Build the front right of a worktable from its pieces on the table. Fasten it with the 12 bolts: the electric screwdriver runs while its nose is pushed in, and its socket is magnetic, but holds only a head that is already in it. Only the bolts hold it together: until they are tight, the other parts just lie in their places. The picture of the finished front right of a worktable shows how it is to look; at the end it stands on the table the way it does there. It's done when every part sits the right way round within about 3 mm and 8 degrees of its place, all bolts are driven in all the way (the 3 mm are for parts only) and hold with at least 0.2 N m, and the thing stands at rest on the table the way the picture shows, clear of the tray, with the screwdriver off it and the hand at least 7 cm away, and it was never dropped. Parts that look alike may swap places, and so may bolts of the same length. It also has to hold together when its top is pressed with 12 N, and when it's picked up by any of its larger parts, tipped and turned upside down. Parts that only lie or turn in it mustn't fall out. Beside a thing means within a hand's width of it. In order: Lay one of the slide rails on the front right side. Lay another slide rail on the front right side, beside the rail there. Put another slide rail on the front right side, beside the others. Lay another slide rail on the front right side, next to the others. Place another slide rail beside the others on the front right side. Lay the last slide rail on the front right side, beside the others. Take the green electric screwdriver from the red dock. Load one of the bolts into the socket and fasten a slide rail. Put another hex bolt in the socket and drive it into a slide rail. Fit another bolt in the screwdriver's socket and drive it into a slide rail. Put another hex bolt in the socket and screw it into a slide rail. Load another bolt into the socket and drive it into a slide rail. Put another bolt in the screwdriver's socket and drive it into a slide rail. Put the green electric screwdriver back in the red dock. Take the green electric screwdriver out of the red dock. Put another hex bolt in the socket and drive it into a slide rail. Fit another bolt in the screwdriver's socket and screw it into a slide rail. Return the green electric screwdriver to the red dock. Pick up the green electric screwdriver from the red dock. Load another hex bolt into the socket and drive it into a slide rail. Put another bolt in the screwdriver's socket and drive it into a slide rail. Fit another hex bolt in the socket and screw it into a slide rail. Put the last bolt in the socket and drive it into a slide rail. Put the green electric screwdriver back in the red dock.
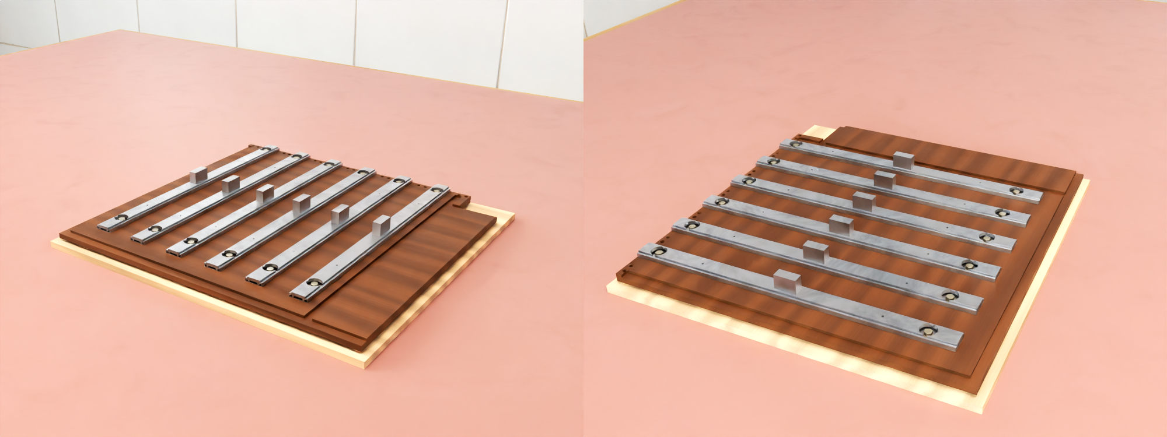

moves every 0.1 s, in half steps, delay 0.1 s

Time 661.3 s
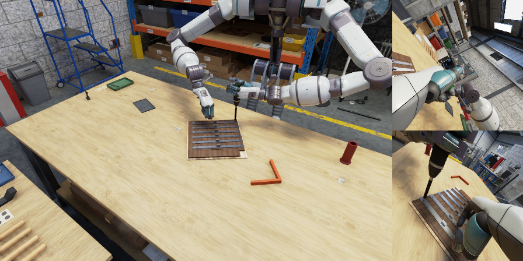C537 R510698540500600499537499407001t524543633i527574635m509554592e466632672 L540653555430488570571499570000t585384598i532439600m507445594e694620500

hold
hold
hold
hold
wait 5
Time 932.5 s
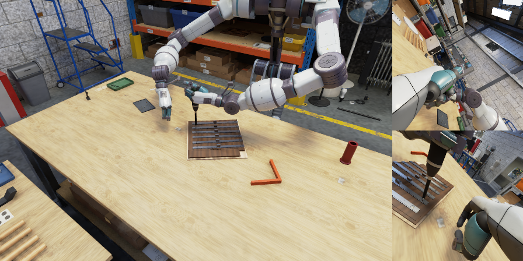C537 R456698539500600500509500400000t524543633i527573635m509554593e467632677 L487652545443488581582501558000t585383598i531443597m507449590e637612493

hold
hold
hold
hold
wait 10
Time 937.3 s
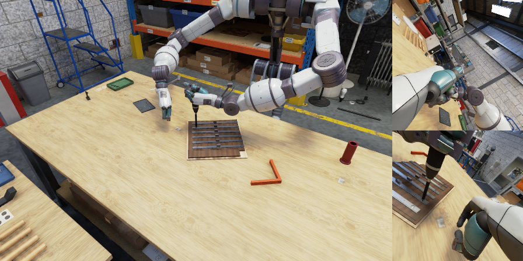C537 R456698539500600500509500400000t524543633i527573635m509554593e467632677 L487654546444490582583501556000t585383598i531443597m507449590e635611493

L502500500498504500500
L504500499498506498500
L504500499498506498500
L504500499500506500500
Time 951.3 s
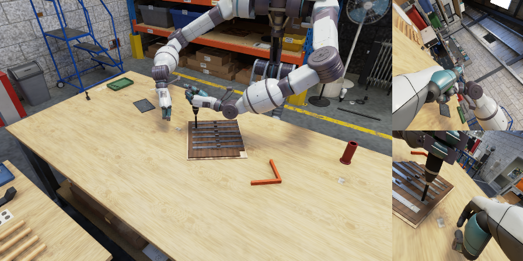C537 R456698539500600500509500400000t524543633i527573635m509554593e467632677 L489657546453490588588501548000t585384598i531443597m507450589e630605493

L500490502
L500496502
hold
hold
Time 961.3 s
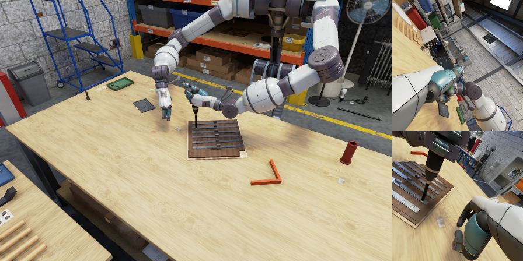C537 R456698539500600500508500400000t524543633i527573635m509554593e467632677 L489656546453490588588501548000t585384598i531443597m507450589e630605492

R483500524507518496500 L496476501500500500500
R470502541511532495500 L497468497507494503500e510500498
R463506555513542493500 L500466492514488507500
R457504563515550493500 L501472487521482512500
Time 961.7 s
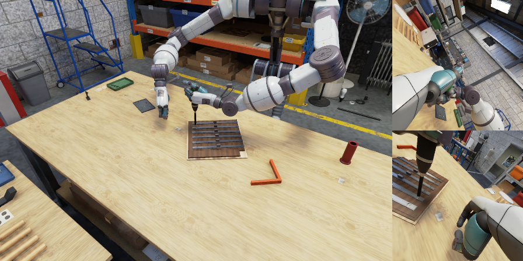C537 R451698546504600505491506401000t524543633i527574635m509554593e467630680 L488651545451485586587500550000t585384598i531443597m507450589e631604492

R453504564515552493500 L501484485527478512500
R451502564513554495500 L502490483532476513500
R449502567512554497500 L502490483532476515500
R447498567510554500500 L501492485532474515500e516582537
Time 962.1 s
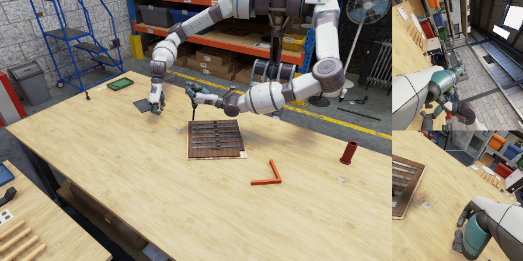C537 R441699560513599512454516413000t524543633i527574635m509554593e466626688 L488646541441464572578496562000t585384598i531443597m507450589e638618496

R447498567509554502500 L501494487534474515500
R447496567505556505500 L501494487534474515500
R450496569503556505500 L499492486534474517500
R449496567502554508500 L499490486536472517500
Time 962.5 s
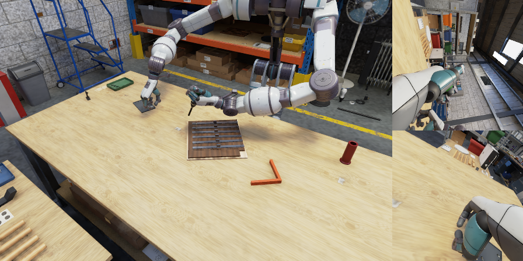C537 R430699575517598510423519439000t524543633i527574635m509554593e467621696 L488644536435442549566488574000t585384598i531444597m507450589e641634504

R448498563498554511500 L497492486536472515500e487566554
R446500563497554513500 L497492486534474515500
R446500563495552515500 L495490489534474517500
R447504559494552518500e520514524 L493490489536474517500
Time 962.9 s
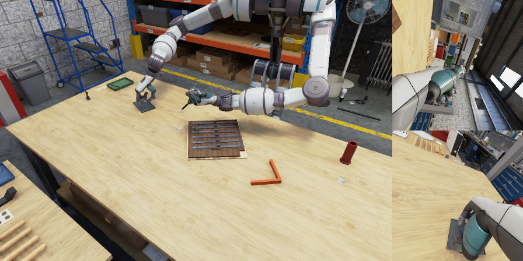C537 R419698588512599501404512474000t524543633i527574635m509554593e469618703 L488642532436426520554475581000t585384598i531444597m507450589e639648515

R452512554492548518500 L492488490534474515500i501501497
R464528539493536516500 L493488489532476513500
R477544526496524511500 L496488491527480512500
R490548510 L497492495521484510500i500500496
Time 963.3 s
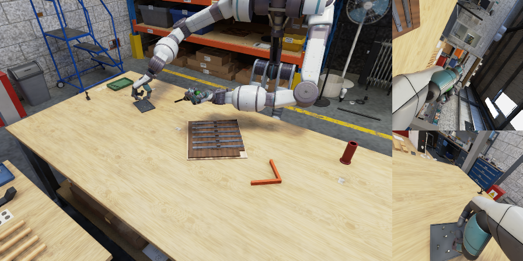C537 R409702598500600493400501504000t524543633i527574635m509554593e474623707 L487640528443419491543461582000t585384598i532444597m507450589e633658527

R498540500 L497494497516490507500e479512527
R500522498 L500496498509494504500
R502508500
L500498502502500502500
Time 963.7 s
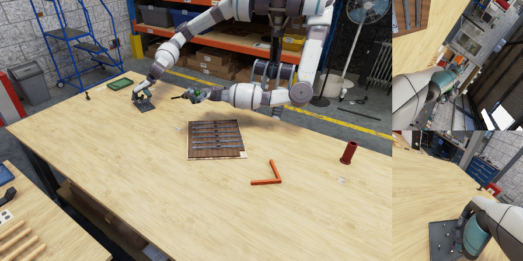C537 R408709598499600493400499507000t524543633i527574635m509554593e477629706 L487639526447418480539456581000t585384598i532444597m507450589e630661533

hold
L498498500502500500500
hold
hold
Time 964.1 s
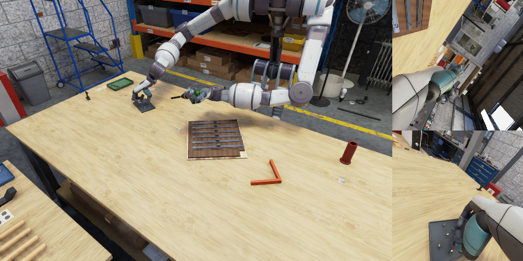C537 R408709598499600493400499507000t524543633i527574635m509554593e477629706 L487639526447418480539455580000t585384598i532444597m507450589e629662533

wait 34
R500502498
R497504497
R497506495
R496508493
R497510495
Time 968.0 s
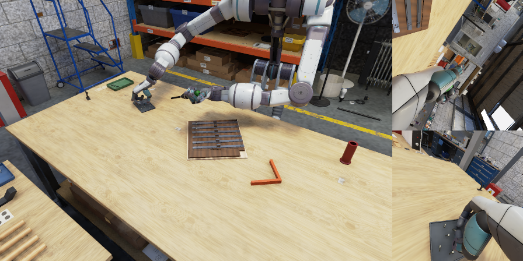C537 R407710598499600493400499507000t524543633i527574635m509554593e477630705 L487639526447418480539455580000t585384598i532444597m507450589e629662533

R500510498
R500510500
R500510500
R500510500
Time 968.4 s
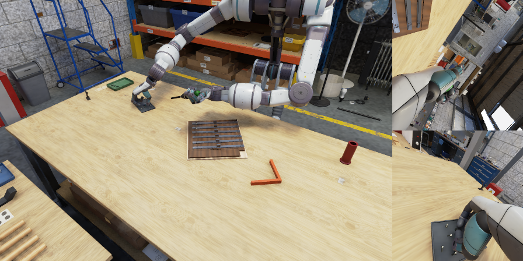C537 R407712597499600493400499507000t524543633i527574635m509554593e477632704 L487639526447418480539455580000t585384598i532444597m507450589e629662533

R502508500e500502498
R500500500
hold
Ri499500501
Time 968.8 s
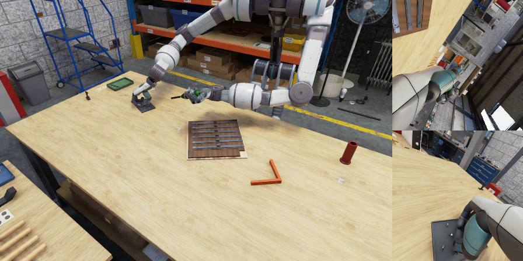C537 R407712597498600493400499507000t524543633i527573635m509554593e477632703 L487639526447418480539455580000t585384598i532444597m507450589e629662533

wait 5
Ri499501500
hold
hold
hold
hold
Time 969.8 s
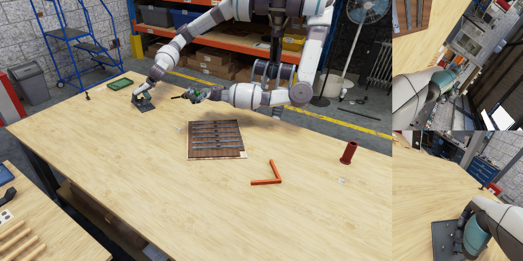C537 R407712597499600493400499507001t524543633i527574635m509554593e477632703 L487639526447418480539455580000t585384598i532444597m507450589e629662533

Ri499501500
hold
hold
hold
hold
hold
hold
hold
Ri499501501
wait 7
Ri500501501
hold
hold
hold
hold
R502502502
R504502501
Ri499500500
hold
hold
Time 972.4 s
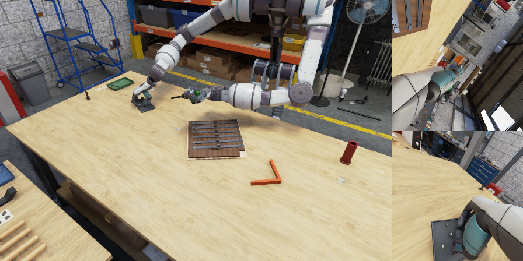C537 R407712597498600493400499507001t524543633i527574635m509554593e477632704 L487639526447418480539455580000t585384598i532444597m507450589e629662533

hold
hold
hold
hold
hold
hold
Ri499499500
hold
Ri500499501
hold
hold
hold
hold
hold
hold
Ri499501500
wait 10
Rt500504500i500496500
Rt500505500i500495500
hold
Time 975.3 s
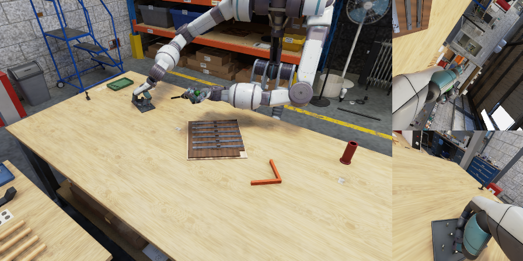C537 R408712597499600493400499507000t524545633i527572635m509554593e477632704 L487639526447418480539455580000t585384598i532444597m507450589e629662533

Rt500504500i500495500
Rt500503500i500496500
Rt500503500
R500502500t500501499m500500499
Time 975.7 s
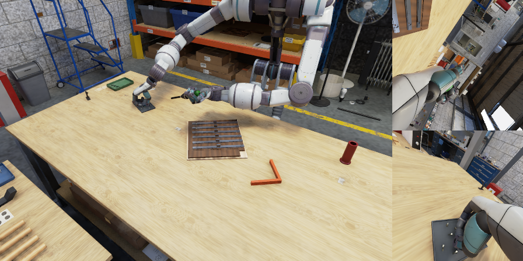C537 R408712597499600493400499507000t524549633i528566635m509554593e477632704 L487639526447418480539455580000t585384598i532444597m507450589e629662533

Rt501502499i501498499m500500496
R500504500
Ri500498499m500500496
R500498500m500500496
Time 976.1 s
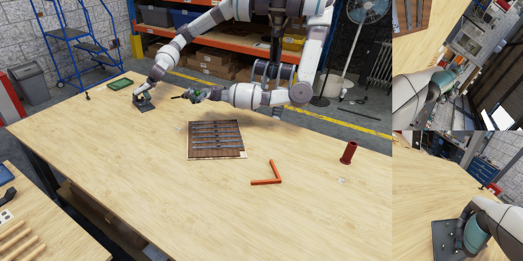C537 R407713597499600493400499507000t524549633i528566635m509554589e477632704 L487639526447418480539455580000t585384598i532444597m507450589e629662533

Rt500502499m500500496
R500506500m500500496
R500508500
hold
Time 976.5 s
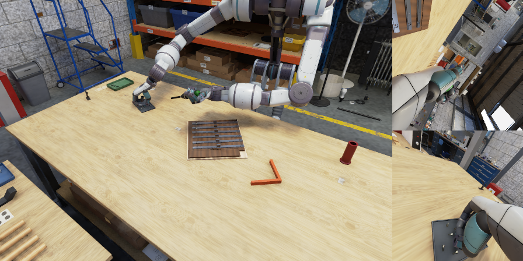C537 R407713597499600493400499507000t524550633i528565635m509554585e478632703 L487639526447418480539455580000t585384598i532444597m507450589e629662533

hold
hold
hold
Re580606484
hold
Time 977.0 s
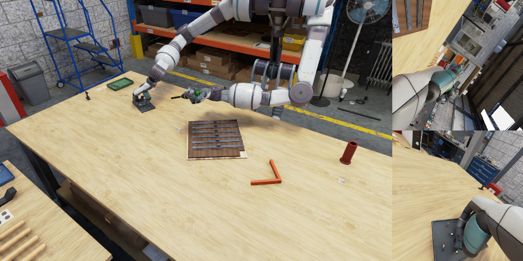C537 R407712597498600493400499507000t524550633i528565635m509554584e478632703 L487639526447418480539455580000t585384598i532444597m507450589e629662533

R501504506500502500500
R499496504
R498488500
R498482498
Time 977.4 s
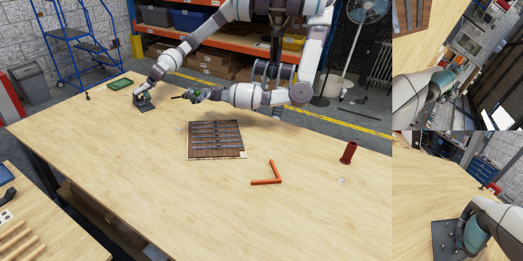C537 R407712597499600493400499507000t524550633i528565635m509554584e488645702 L487639526447418480539455580000t585384598i532444597m507450589e629662533

R498482498
hold
R500496498
hold
